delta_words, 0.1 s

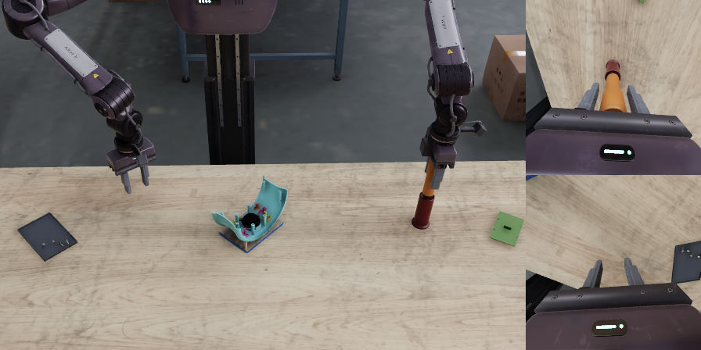R -330 1055 1160, 0 100 0, -81 0 -59, 40. L 429 1006 1136, -1 100 -1, 1 -1 -100, 52. Base. Camera 1176, 0 66 75, 100 0 0

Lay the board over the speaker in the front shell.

R right 0 L left 1 up 31 near 2 tipaway 0 B500500500
